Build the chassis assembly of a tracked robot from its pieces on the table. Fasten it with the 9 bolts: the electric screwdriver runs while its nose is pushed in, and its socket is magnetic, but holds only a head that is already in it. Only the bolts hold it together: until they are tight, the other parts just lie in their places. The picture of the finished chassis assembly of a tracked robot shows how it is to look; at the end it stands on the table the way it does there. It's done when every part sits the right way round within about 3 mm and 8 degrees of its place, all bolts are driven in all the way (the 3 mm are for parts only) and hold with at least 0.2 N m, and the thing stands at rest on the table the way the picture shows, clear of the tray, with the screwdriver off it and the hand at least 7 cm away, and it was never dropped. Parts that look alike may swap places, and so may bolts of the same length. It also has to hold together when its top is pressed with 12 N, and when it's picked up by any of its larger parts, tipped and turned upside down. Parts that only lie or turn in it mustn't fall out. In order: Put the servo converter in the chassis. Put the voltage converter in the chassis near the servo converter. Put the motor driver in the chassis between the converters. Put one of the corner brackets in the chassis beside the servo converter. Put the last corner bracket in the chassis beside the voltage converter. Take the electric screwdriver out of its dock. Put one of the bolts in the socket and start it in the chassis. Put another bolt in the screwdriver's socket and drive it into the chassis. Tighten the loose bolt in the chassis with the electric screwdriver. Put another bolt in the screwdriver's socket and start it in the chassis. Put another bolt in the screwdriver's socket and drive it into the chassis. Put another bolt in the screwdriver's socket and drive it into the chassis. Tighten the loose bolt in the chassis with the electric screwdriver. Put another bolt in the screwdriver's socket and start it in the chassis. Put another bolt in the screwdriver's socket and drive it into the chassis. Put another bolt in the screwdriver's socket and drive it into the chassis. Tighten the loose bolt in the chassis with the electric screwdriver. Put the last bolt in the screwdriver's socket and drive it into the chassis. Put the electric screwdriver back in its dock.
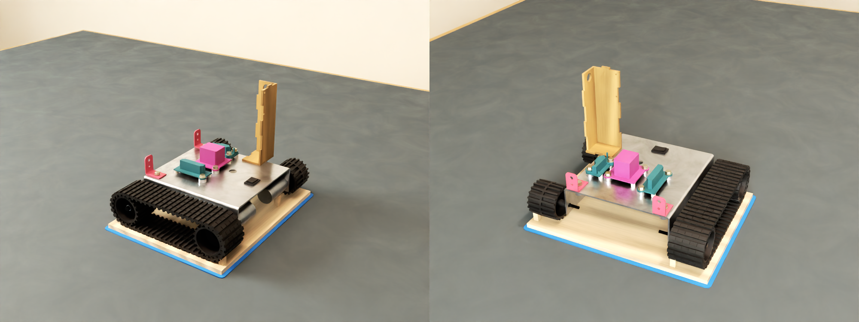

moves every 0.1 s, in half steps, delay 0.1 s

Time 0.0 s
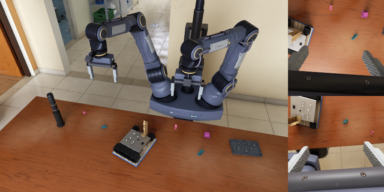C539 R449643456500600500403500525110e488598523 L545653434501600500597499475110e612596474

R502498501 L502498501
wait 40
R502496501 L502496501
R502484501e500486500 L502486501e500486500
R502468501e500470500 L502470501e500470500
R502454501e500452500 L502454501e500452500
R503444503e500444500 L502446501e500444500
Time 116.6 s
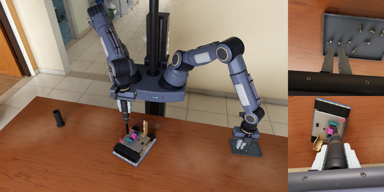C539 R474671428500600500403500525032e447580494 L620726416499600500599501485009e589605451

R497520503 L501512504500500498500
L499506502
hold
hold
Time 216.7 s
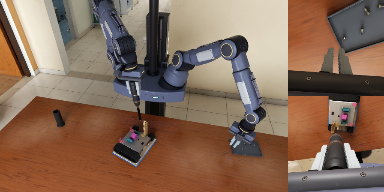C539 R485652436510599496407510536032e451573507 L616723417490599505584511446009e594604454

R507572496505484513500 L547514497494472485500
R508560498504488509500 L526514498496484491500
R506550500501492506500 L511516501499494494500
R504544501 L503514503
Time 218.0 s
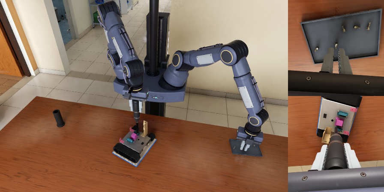C539 R487674434500600500403500525032e458577497 L625728416500600501592500462009e594608452

hold
hold
hold
hold
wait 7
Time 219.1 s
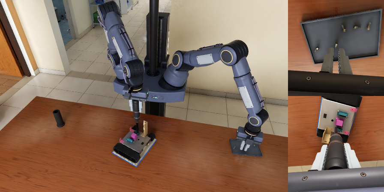C539 R487674434500600500403500525032e458577497 L625728416500600501592500462009e594608452

hold
hold
hold
hold
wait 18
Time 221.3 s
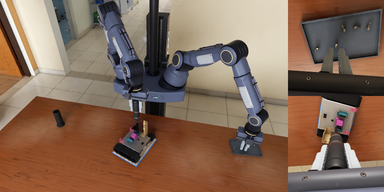C539 R487674434500600500403500525032e458577497 L625728416500600501592500462009e594608452

hold
hold
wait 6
R499498502 L499500502
R499500504 L499506502
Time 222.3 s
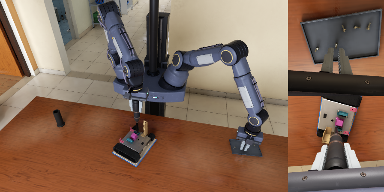C539 R487674434500600500403500525032e458577497 L625729416500600501592500462009e594608452

L499510502
R497500503 L499508502
L499504502
R499500502 L499502502
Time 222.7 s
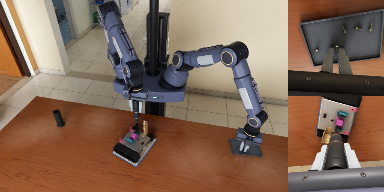C539 R487675434500600500403500525032e458577496 L625731416500600501592500462009e595609451

L499502502
R499502502
R499502502
hold
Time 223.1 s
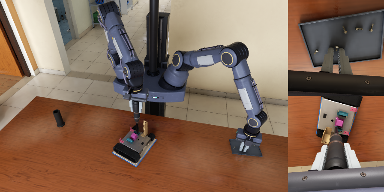C539 R487675434500600500403500525032e458578496 L625731416500600501592500462009e595609451

hold
L499498502498500500491
hold
hold
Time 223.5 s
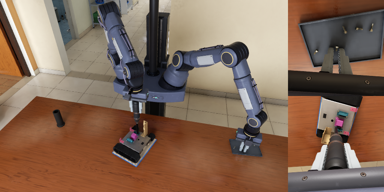C539 R487675434500600500403500525032e458578496 L625731416500600500592500462009e595609451

hold
hold
hold
hold
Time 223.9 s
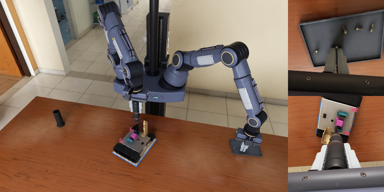C539 R487675434500600500403500525032e458578496 L625731416500600500592500462002e595609451

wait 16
R499498502
R499500502
R499502502
hold
hold
R497498503
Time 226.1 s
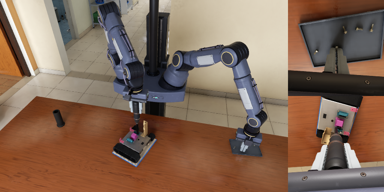C539 R487676434500600500403500525032e458578496 L625731416500600500592500462002e595609451

hold
R499498504
R501498504
hold
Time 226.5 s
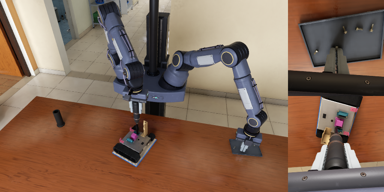C539 R487676434500600500403500525032e458578496 L625731416500600500592500462002e595609451

hold
R498498500
hold
R499500502
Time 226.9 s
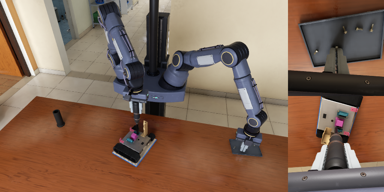C539 R487677434500600500403500525032e458578495 L625731416500600500592500462002e595609451

hold
hold
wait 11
R499502502 L498496500
R499504502 L498488500
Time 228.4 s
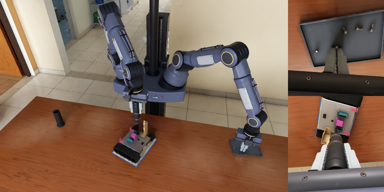C539 R487677434500600500403500525032e458578496 L625731416500600500592500462002e595609451

R499506502 L498480500
R499508504 L497476503500498500500
R499508504 L487476505501490504500
L468478506500476510500
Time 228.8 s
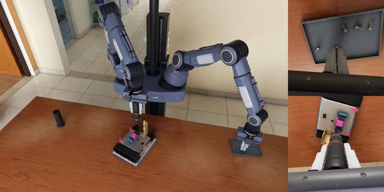C539 R487677434500600500403500525032e458578495 L625728416500600500593500463002e594606452

R499506502 L446476507502460518500
L424472511506446525500
L411474514509436529500e479478505
L397478516514430532500
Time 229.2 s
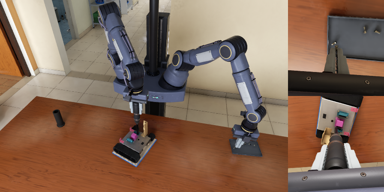C539 R487677434500600500403500525032e458578495 L613723418486599501599514493002e591602454

R499506502 L390486515518428532500
L392492515520430532500
L390498515525430533500
L390498515529430534500
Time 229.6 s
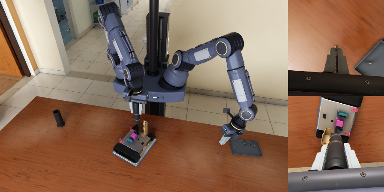C539 R487678434500600500403500525032e458578495 L590721420464593500583532546002e588600454

R499506502 L392498515533434533500
L392496515537436532500
L392498515541440533500
L395500516543442532500
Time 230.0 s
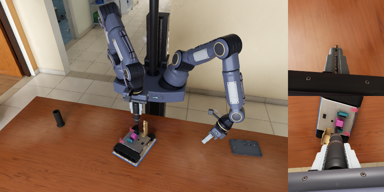C539 R487678434500600500403500525032e458578495 L568721423443582500543530585002e585602451

L403502514543448531500
L417502513539458525500
R499506502 L435502510532468519500
L456496507519480512500
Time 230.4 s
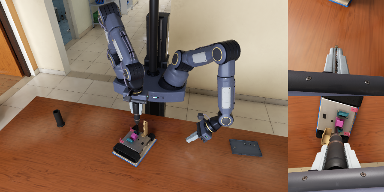C539 R487678434500600500403500525032e458578495 L549721426428569500507507600002e584606447

L474492504510490508500e490502494
L486490503503496503500
L492492502
hold
